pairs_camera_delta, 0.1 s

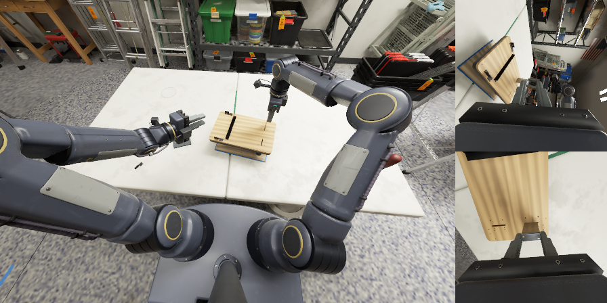R 200 -166 711, 0 54 84, 28 -81 52, 38. L -102 -125 593, 70 -43 57, 19 -66 -72, 21. Base. Camera 693, 0 -53 -85

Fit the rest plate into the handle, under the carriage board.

R: position x=+1 y=+2 z=+6 rotation rx=-1.0 ry=-0.2 rz=+0.2 grip=-38 | L: position x=+0 y=+0 z=+1 rotation rx=+0.0 ry=+0.1 rz=+0.0
